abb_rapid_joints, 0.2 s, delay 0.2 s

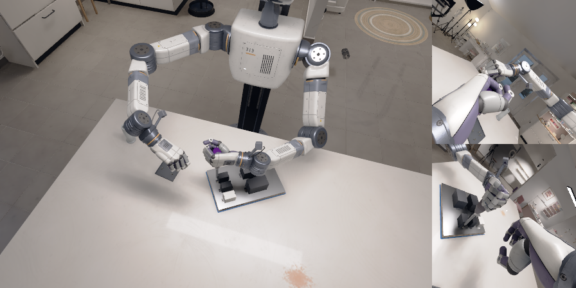R joints 92 43 -96 69 138 -55 -72, 662 -170 977, 17 22 -96, 15 96 25, 4, tips 17 33 107, 18 61 108, 6 43 74, -10 40 66, -21 39 60. L joints 45 17 -46 82 127 -41 8, 554 -104 1028, -49 -87 5, -87 47 -15, 0, tips 39 -65 101, 20 -37 73, 5 -36 73, -9 -33 71, -24 -36 71. Torso joints 649. Base. Camera 1045 81 1784, -54 -16 -83, -30 95 2
T_ROB_R: MoveAbsJ [92.5,42.6,-96.1,69.4,137.6,-54.9,-72.2], vmax, fine, tool0;
T_ROB_R: g_MoveTo 4.0;
T_ROB_R: Set_thumb [17.2,33.1,106.5];
T_ROB_R: Set_index [18.2,60.9,107.7];
T_ROB_R: Set_middle [6.3,43.3,74.2];
T_ROB_R: Set_ring [-10.2,40.2,65.9];
T_ROB_R: Set_little [-21.2,39.2,59.5];
T_ROB_L: MoveAbsJ [45.1,16.8,-45.8,81.6,126.9,-40.8,8.0], vmax, fine, tool0;
T_ROB_L: g_MoveTo 0.0;
T_ROB_L: Set_thumb [39.2,-65.2,100.9];
T_ROB_L: Set_index [19.8,-36.7,73.1];
T_ROB_L: Set_middle [5.3,-36.3,73.1];
T_ROB_L: Set_ring [-9.3,-32.6,71.3];
T_ROB_L: Set_little [-24.5,-36.2,71.4];
Set_torso [648.7];
Set_base [0.0,0.0,0.0];

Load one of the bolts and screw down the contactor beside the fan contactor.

T_ROB_R: MoveAbsJ [92.5,42.7,-96.1,69.5,137.5,-54.9,-72.2], vmax, fine, tool0;
T_ROB_R: g_MoveTo 4.3;
T_ROB_R: Set_thumb [17.0,33.4,106.8];
T_ROB_R: Set_index [17.7,60.6,108.1];
T_ROB_R: Set_middle [6.2,44.0,74.6];
T_ROB_R: Set_ring [-10.2,40.3,65.5];
T_ROB_R: Set_little [-20.9,39.3,59.3];
T_ROB_L: MoveAbsJ [44.8,16.8,-45.8,81.3,126.6,-41.1,7.6], vmax, fine, tool0;
T_ROB_L: Set_thumb [34.5,-65.9,101.5];
T_ROB_L: Set_index [20.7,-41.9,51.3];
T_ROB_L: Set_middle [5.5,-40.5,51.7];
T_ROB_L: Set_ring [-9.5,-41.8,46.9];
T_ROB_L: Set_little [-22.6,-39.0,46.5];
Set_base [0.0,-0.2,0.0];
